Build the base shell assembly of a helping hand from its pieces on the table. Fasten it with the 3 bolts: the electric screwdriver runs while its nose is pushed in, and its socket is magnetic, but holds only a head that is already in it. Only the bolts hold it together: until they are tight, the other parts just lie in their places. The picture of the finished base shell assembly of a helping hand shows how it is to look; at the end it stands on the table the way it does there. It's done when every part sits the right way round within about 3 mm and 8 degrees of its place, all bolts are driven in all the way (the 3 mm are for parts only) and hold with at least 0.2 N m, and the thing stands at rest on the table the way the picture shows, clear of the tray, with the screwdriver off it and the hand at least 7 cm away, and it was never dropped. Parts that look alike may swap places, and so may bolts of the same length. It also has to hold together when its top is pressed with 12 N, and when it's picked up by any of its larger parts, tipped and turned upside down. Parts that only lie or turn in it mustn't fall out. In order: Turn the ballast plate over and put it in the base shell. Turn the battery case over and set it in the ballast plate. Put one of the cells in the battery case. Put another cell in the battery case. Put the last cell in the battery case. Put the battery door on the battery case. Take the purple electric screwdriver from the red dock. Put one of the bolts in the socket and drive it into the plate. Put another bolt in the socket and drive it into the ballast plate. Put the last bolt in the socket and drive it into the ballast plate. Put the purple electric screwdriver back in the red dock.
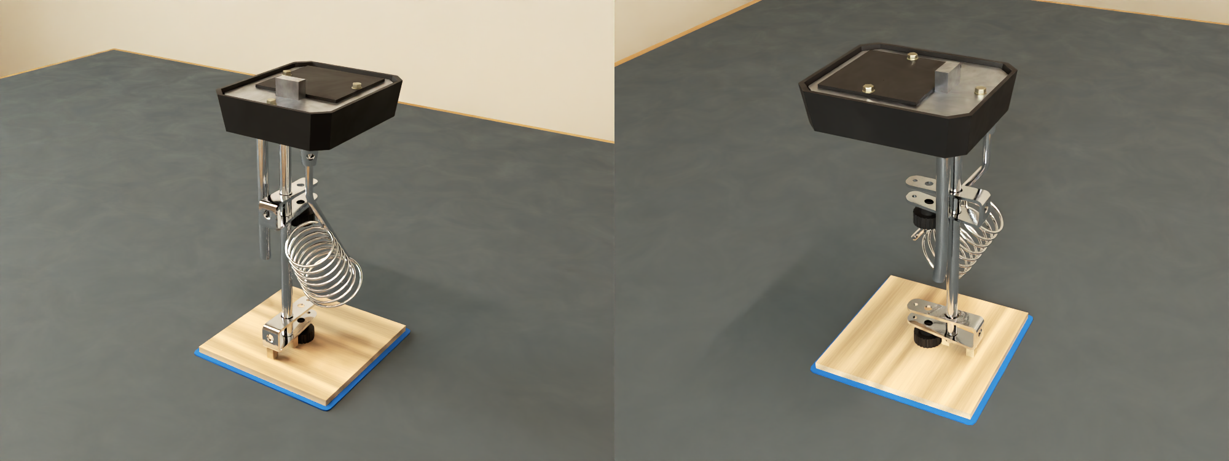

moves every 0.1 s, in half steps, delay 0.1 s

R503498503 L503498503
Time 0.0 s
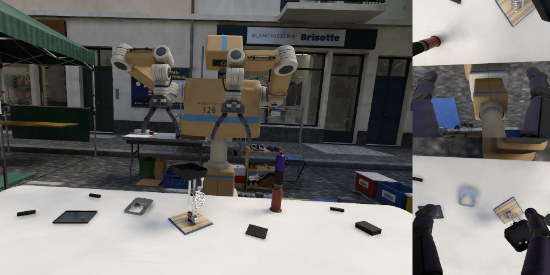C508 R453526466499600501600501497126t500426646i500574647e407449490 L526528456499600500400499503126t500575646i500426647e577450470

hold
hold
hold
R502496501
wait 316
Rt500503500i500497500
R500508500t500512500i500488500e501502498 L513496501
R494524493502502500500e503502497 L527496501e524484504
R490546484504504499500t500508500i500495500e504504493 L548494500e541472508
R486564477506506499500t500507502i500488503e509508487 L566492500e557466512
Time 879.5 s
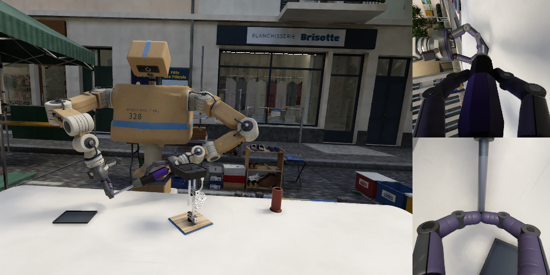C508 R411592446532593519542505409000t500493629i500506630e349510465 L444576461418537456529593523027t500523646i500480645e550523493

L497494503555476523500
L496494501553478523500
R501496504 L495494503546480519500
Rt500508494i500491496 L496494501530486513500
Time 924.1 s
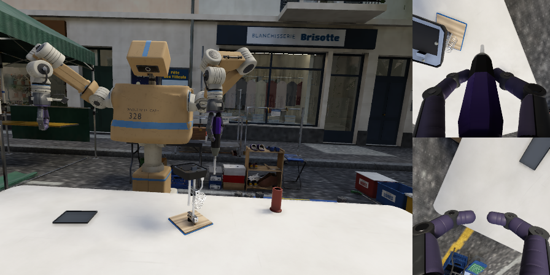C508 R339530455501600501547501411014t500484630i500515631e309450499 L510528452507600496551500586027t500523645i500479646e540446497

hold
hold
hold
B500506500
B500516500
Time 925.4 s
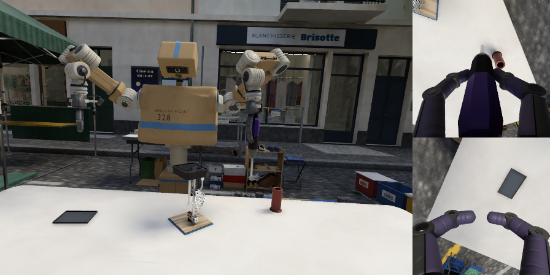C508 R383530454501600501547501412014t500484630i500515631e353450498 L554528452507600496551500586027t500523645i500479646e584446496

B499558500
B499550500
B499541500
B500531500
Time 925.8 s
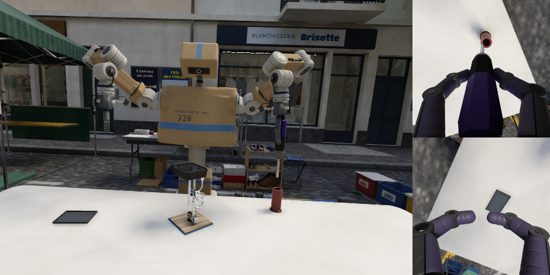C508 R404529454500600501547501412014t500484630i500515631e371450498 L575528451507600496551500586027t500523645i500479646e602446496

L495494503 B500520500
hold
hold
hold
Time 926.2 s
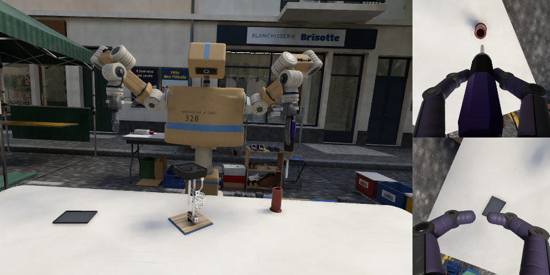C508 R411530454500600501547501412014t500484630i500515631e380451498 L582528451507600496551500586027t500523645i500479646e611446495

hold
hold
hold
hold
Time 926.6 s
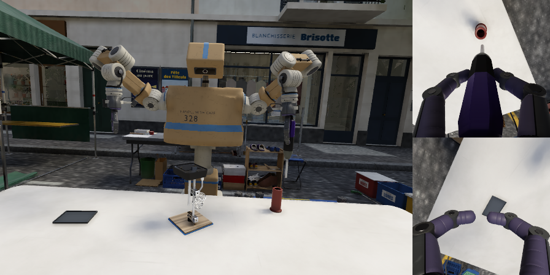C508 R411530454501600501547501412014t500484630i500515631e380450498 L582528451507600496551500586027t500523645i500479646e612446496

hold
hold
hold
hold
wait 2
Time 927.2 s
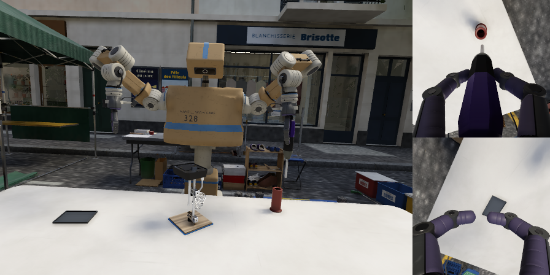C508 R410530454501600501547501412014t500484630i500515631e380450498 L582528451507600496551500586027t500523645i500479646e611446496

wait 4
L499496502
L497504503
L495510503
L495512503
L494510501498500500500
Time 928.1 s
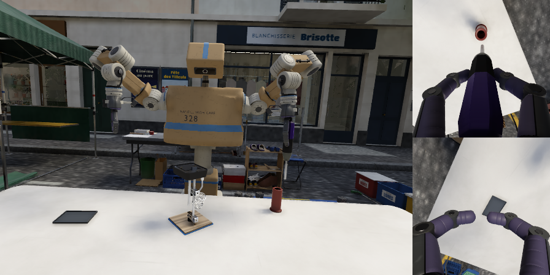C508 R410530454501600501547501412014t500484630i500515631e380450498 L581530451507600496551500586027t500523645i500479646e611447495

hold
hold
L499494504
hold
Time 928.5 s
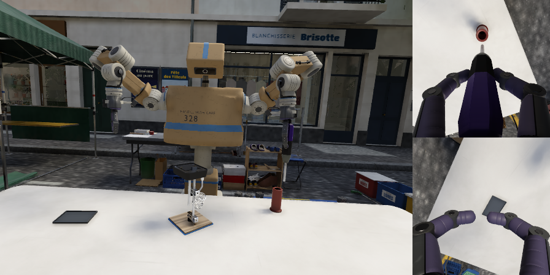C508 R410530454501600501547501412014t500484630i500515631e380450498 L580531451507600495551501586027t500523645i500479646e612448494

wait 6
Lt500475490
hold
hold
hold
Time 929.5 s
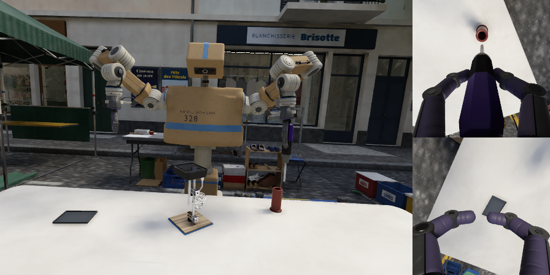C508 R410530454501600501547501412014t500484630i500515631e380450498 L580531451507600495551501586027t500523646i500480646e612448494

Lt500474489
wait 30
L495498503
L489504507
L486510510502500500500
L483516513
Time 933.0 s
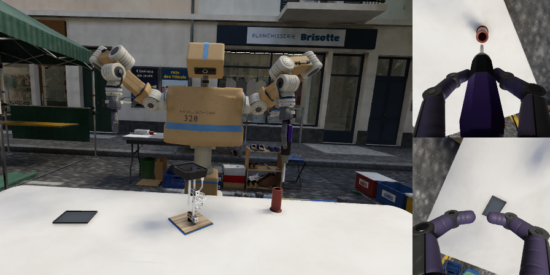C508 R410530454501600501547501412014t500484630i500515631e380450498 L579532452507600495551501586027t500523646i500480646e611448493

L484520510
L488524509500498500500
L491530506
L495534505
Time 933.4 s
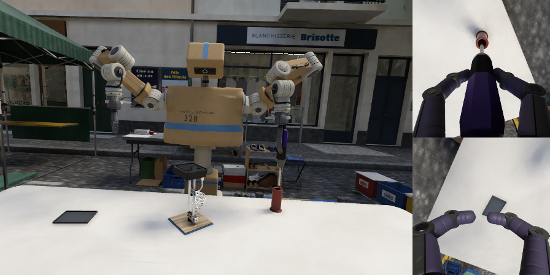C508 R410530454501600501547501412014t500484630i500515631e380450498 L576538454507600496551500586027t500523646i500480646e610450490

L499544504
L501552504e507542469
L501554504
L500550502
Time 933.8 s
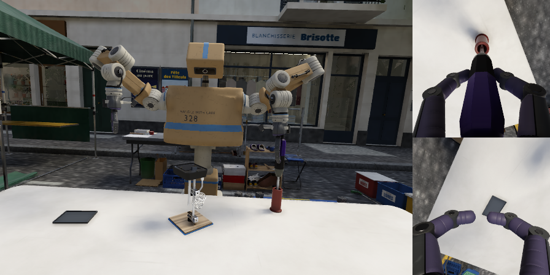C508 R410530454501600501547501412014t500484630i500515631e380450498 L576549454507600497550499586027t500523646i500480646e611456485

L500538502e503536481
L499522502
L499508504
hold
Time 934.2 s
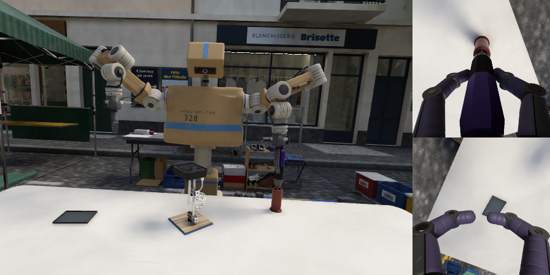C508 R410530454501600501547501412014t500484630i500515631e380450498 L576558454507600496550500586027t500523646i500480646e612464481

hold
hold
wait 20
L500496500500502500500
L502496500502502501500
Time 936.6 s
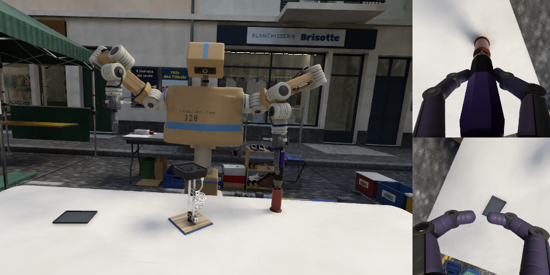C508 R410530454501600501547501412014t500484630i500515631e380450498 L576558454507600496550500586027t500523646i500480646e612464481

L502498501
L500500502500500500500
L499500502
L499500502
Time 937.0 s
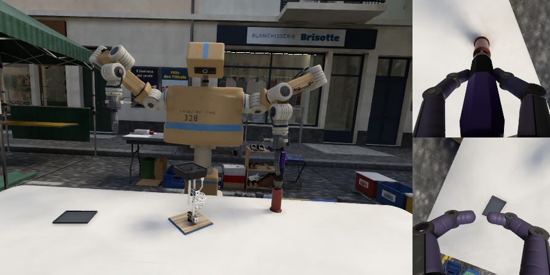C508 R410530454501600501547501412014t500484630i500515631e380450498 L576559454506600497551499586027t500523646i500480646e612464481

L500502502
L500502502
L501502504
L499500504
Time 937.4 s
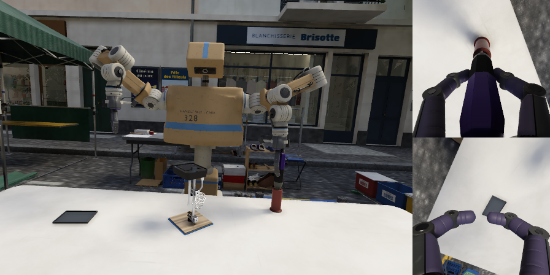C508 R410530454501600501547501412014t500484630i500515631e380450498 L576561454507600497551499586027t500523646i500480646e612465480

L499500502
L499502502
L500502502
L500502502
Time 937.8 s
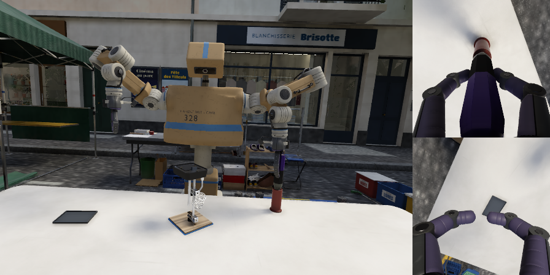C508 R410530454501600501547501412014t500484630i500515631e380450498 L576562454507600497551499586027t500523646i500480646e612466480

L500502502
L500494502
L500494502
hold
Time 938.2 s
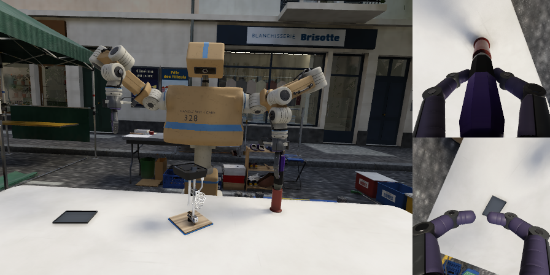C508 R410530454501600501547501412014t500484630i500515631e380450498 L576562454507600497551499586027t500523646i500480646e612466480

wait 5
L499498502t500479492i500530486
Lt500492498i500512496
Lt500501500i500499500
Lt500503500i500497500
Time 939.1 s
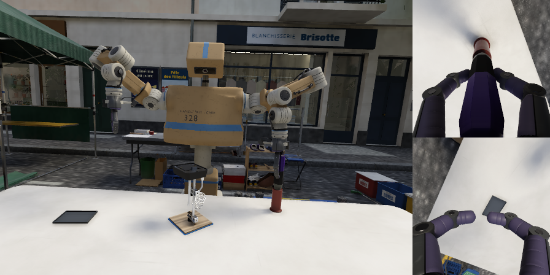C508 R410530454501600501547501412014t500484630i500515631e380450498 L576563454507600497551499586028t500524646i500479646e612466479

Lt500504500i500496500
Lt500515500i500483500
Lt500516500i500483501
Lt500511500
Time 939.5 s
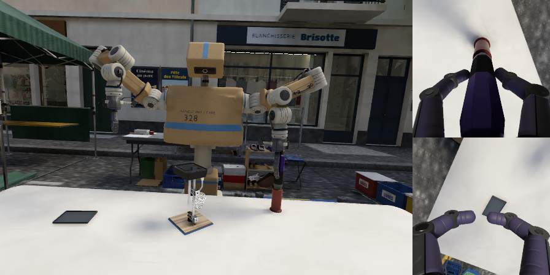C508 R410530454501600501547501412014t500484630i500515631e380450498 L576563454507600497551499586040t500530646i500473646e612466479

Lt500503500i500494500
hold
hold
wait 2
L500492502
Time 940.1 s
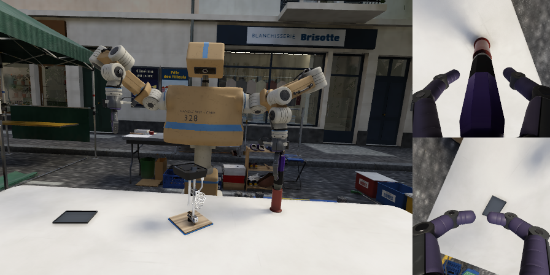C508 R410530454501600501547501412014t500484630i500515631e380450498 L576563454507600497551499586064t500541646i500460646e612466479

L500484502
L500462502
L500440502
L499418502
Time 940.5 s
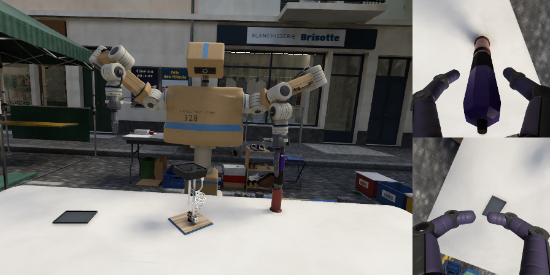C508 R410530454501600501547501412014t500484630i500515631e380450498 L576557454506600497551500586064t500540646i500460646e613464481

L499406504
L499402502e491446531
L499412502e481440532
L500430502
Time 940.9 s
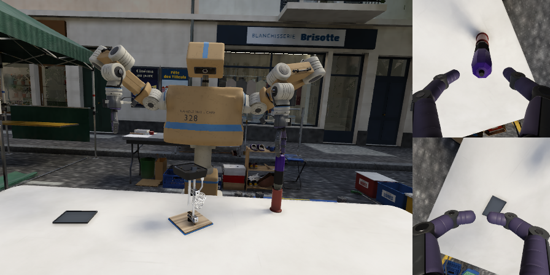C508 R410530454501600501547501412014t500484630i500515631e380450498 L576537454506600496551500586064t500540646i500460646e613455488

L500454502
L500476502
hold
hold
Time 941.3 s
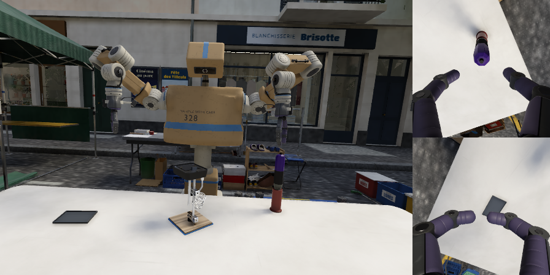C508 R410530454501600501547501412014t500484630i500515631e380450498 L576529454507600497551499586064t500540646i500460646e611448492

hold
hold
hold
hold
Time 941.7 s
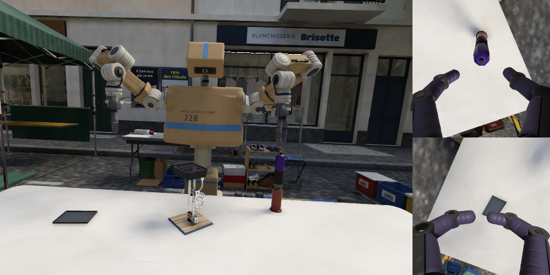C508 R410530454501600501547501412014t500484630i500515631e380450498 L576529454507600497551499586064t500540646i500460646e611448492

hold
hold
hold
hold
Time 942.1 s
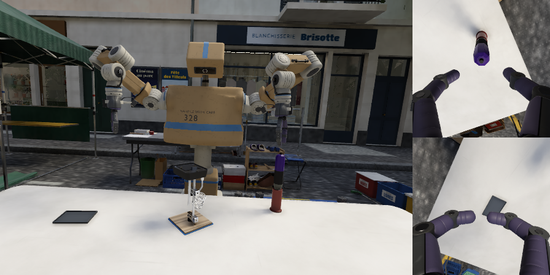C508 R410530454501600501547501412014t500484630i500515631e380450498 L576529454507600497551499586064t500540646i500460646e611448492

done
